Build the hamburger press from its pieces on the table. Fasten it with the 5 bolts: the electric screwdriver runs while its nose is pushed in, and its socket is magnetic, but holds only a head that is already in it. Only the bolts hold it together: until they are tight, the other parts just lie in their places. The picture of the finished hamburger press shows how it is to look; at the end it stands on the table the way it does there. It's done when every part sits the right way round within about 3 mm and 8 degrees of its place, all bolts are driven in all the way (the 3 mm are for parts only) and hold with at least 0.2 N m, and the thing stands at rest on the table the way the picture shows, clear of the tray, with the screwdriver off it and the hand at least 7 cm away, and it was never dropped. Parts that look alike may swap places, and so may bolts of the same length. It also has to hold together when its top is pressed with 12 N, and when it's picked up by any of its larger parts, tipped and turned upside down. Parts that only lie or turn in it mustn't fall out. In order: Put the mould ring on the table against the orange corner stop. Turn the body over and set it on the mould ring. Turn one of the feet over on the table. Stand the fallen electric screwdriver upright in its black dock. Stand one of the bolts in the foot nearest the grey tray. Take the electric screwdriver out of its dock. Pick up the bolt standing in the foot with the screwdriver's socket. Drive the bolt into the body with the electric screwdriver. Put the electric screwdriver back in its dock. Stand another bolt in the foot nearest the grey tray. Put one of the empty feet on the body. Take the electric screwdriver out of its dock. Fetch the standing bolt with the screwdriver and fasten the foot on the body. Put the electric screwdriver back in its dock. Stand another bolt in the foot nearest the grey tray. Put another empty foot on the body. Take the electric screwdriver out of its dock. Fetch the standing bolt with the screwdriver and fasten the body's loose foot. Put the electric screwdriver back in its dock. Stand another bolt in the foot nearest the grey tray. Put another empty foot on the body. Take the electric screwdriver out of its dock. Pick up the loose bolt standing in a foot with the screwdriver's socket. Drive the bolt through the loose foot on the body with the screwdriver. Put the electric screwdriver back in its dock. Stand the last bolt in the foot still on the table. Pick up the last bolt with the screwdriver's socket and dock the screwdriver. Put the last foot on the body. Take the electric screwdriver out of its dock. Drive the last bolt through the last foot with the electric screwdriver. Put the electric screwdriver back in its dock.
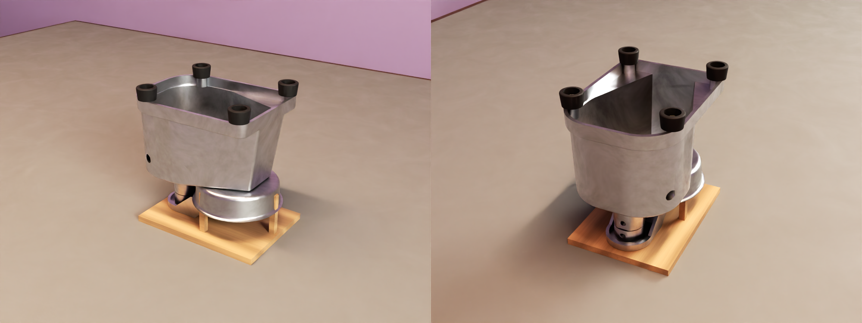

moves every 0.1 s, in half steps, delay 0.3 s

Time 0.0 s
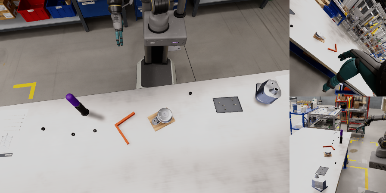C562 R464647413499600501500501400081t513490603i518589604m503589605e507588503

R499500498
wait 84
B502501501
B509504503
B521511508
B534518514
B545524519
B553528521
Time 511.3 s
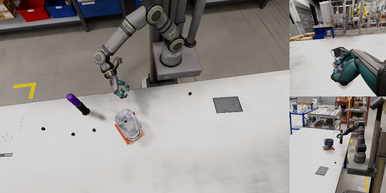C562 R475677345573567486480501402005t514527590i515552592m505536562e505613414

R619520485497454524500
R620520487497454524500
R620520490495456525500
R618518491494456523500
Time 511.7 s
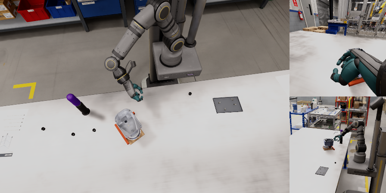C562 R493680344565576504505501400005t515527591i515552592m505536562e512610413

R618518491492456523500
R618520491491454521500
R620524490489454522500
R621524489488454520500
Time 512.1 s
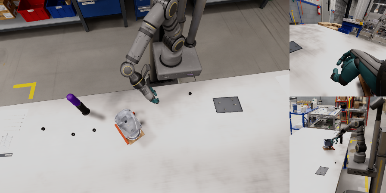C562 R511683342551584516529501404005t515527591i515552592m505536562e519607413

R624526490486456521500
R624526490485456519500
R627528491484456518500
R627530491484456516500
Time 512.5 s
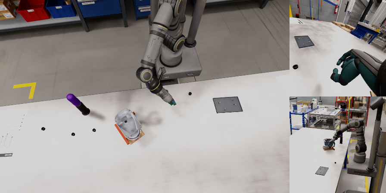C562 R530687340535591523552501415005t515527591i515552592m505536562e525606413

R627530491481454515500
R629530491481454515500
R631530490480454513500
R634530491479456511500
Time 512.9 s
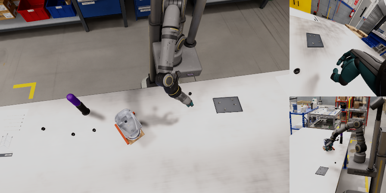C562 R550692339520595522572501430005t515527591i515552592m505536562e528606411

R637532492478456510500
R638534491478458510500
R638538491477460508500
R632542492481466506500
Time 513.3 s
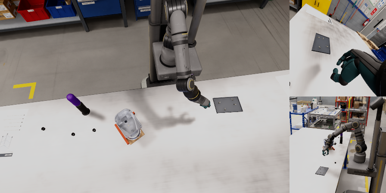C562 R570697337507599515587501450005t515527591i515552592m505536562e529608405

R619544493484472504500
R598546492489482501500
R574546494493490499500
R548540497
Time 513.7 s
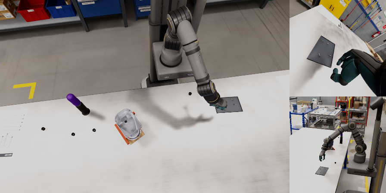C562 R592703335500600504596502471005t515527591i515552592m505536562e533613395

R526526497
hold
R502504499500500500500
hold
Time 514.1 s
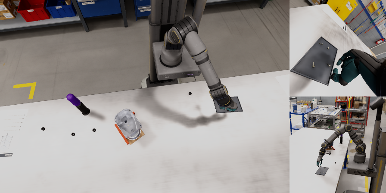C562 R606710334499600500598501479005t515527591i515552592m505536562e538618386

hold
hold
hold
hold
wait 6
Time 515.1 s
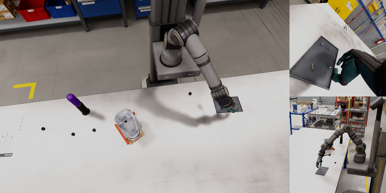C562 R607712334499600500598501479005t515527591i515552592m505536562e539619385

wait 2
R498502501500498500500
R500504504500496500500
R500510509500492500500
R500514513500490500500
R500518516500488500500
R500520516500490500500
R499518512500492500500
R498514505
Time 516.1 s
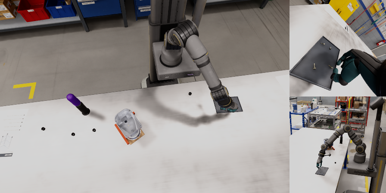C562 R607713335499600499598501482005t515527591i515552592m505536562e539620384

R499510503
hold
hold
hold
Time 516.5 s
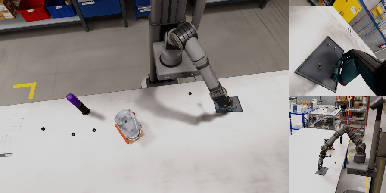C562 R608716337499600499599501487005t515527591i515552592m505536562e538621383

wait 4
R499500498
hold
R499502498
Rt500501500i500499500
Rt500504499i500497499m500500499
Rt500506498i500495498m500500497
R498500501t501506497i501495497
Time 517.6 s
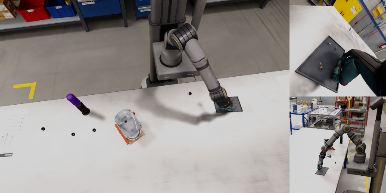C562 R608717337499600499599501488005t515527591i515552591m505536562e538622382

Rt501505498i501496498m500500497
Rm500500497
Rt500502500i500498500
R499500498t500502500i500498500m500500497
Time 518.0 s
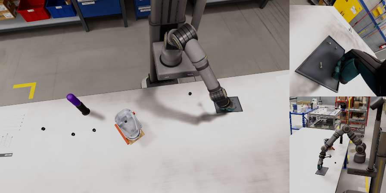C562 R608717337499600499599501488000t515532589i516547589m505536559e538622382

Rt500503499i500497500
Rm500500498
Rt500504499i500496499m500500498
R498502501m500501498
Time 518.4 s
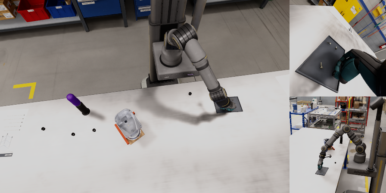C562 R608717337499600499599501488000t515534589i516546590m505536556e538622382

Ri501496498
Rt501505498
Rm500501499
hold
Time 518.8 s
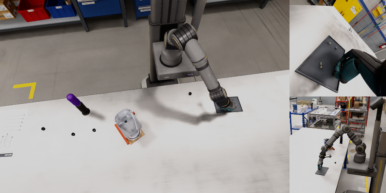C562 R608717337499600499599501488000t515534589i516545590m505537554e538622382

Rt500504498
hold
Re478512489
R500500500
R500492500t500503499i500497499
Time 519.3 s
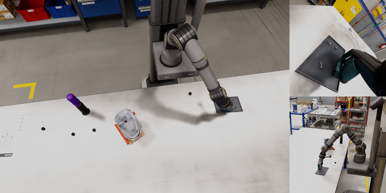C562 R608717337499600499599501487000t515535589i516546590m505538552e538622382

R500486500t500502499
R498478496
R498474492m500499501
R498474488i500498499
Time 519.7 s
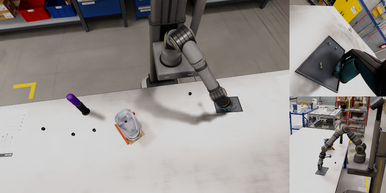C562 R608717337499600499599501487000t515534589i516546591m505538552e536623381

R498476488t500502499m500499502
R500482491
hold
hold
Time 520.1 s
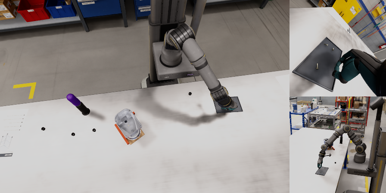C562 R608713336499600499599501487000t515534589i516545591m505537553e536622382

Rm500500501
Rt500501500
hold
hold
Rt501502499
